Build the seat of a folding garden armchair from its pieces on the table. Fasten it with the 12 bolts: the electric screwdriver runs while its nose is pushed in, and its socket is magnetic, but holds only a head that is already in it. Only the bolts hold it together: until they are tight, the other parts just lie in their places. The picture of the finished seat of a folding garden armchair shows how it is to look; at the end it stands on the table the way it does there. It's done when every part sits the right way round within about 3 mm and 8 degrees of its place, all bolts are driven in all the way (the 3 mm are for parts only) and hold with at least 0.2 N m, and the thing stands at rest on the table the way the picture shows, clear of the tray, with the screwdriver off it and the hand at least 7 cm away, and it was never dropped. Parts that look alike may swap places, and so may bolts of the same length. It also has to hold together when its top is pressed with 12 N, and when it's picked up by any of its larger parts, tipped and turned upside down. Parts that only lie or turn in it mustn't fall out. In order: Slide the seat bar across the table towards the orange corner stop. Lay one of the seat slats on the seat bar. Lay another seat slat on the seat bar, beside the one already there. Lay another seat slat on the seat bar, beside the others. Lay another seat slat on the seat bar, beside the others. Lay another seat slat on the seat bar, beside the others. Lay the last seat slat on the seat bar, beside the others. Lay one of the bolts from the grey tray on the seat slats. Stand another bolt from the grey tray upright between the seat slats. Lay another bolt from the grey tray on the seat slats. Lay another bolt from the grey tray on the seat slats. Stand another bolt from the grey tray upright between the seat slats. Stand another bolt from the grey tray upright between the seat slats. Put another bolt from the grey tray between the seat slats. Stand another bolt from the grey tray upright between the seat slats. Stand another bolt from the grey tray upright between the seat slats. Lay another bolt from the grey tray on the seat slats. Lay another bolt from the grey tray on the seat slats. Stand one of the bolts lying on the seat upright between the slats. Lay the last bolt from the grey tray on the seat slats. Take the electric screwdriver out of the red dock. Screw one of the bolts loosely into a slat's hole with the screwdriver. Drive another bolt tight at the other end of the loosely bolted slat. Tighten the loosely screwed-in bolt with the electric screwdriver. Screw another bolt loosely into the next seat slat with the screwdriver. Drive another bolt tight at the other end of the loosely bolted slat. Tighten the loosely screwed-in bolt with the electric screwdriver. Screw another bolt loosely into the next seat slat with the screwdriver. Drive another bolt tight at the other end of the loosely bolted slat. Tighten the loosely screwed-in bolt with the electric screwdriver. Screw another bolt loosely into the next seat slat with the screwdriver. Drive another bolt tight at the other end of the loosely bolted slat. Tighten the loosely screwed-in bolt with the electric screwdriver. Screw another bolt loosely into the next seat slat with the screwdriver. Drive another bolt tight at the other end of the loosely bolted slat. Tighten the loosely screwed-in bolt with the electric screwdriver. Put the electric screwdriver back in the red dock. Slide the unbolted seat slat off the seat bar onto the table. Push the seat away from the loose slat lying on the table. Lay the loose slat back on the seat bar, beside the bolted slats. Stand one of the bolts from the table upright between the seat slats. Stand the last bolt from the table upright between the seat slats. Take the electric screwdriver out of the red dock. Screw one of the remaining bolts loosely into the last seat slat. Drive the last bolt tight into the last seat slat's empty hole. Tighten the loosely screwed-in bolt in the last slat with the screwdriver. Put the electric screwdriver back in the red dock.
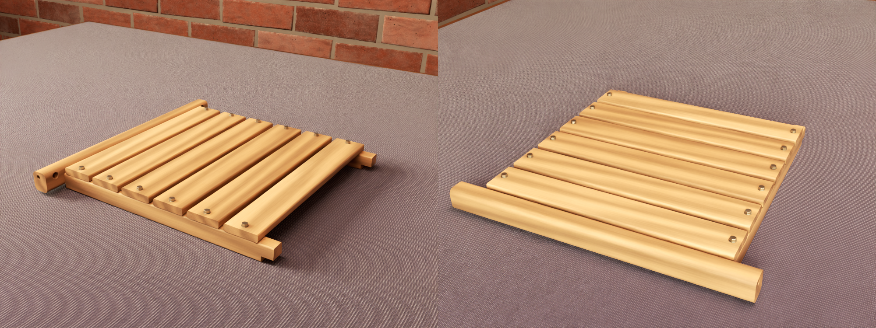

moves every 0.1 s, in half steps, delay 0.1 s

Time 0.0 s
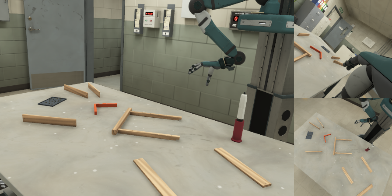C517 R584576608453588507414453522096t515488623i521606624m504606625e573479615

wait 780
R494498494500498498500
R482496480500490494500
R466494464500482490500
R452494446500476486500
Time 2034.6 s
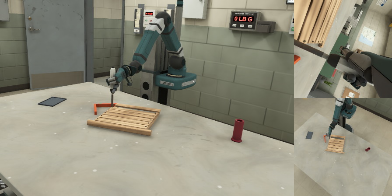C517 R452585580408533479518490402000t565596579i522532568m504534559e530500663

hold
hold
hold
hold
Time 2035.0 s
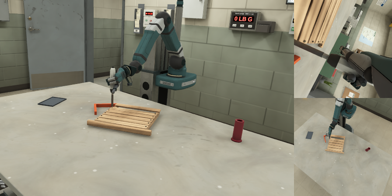C517 R452585580408533479518490402000t565596579i522532568m504534559e530500663

hold
hold
hold
hold
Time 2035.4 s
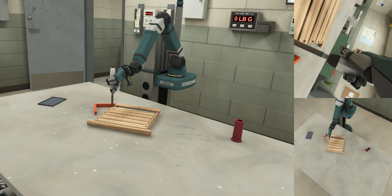C517 R452585580408533479518490402000t565596579i522532568m504534559e530500663

hold
hold
hold
hold
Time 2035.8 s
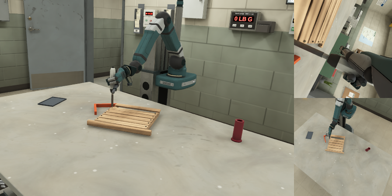C517 R452585580408533479518490402000t565596579i522532568m504534559e530500663

hold
hold
hold
hold
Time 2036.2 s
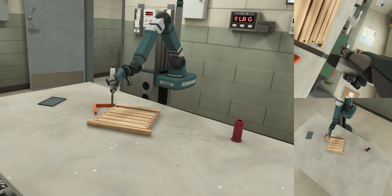C517 R452585580408533479518490402000t565596579i522532568m504534559e530500663

hold
hold
hold
hold
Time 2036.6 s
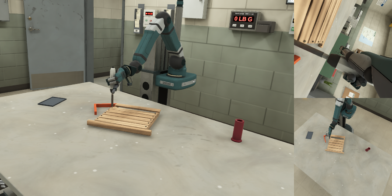C517 R452585580408533479518490402000t565596579i522532568m504534559e530500663

hold
hold
hold
hold
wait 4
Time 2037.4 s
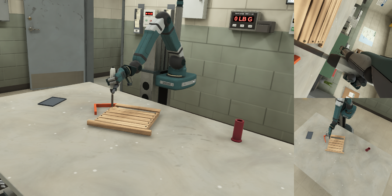C517 R452585580408533479518490402000t565596579i522532568m504534559e530500663

hold
hold
hold
hold
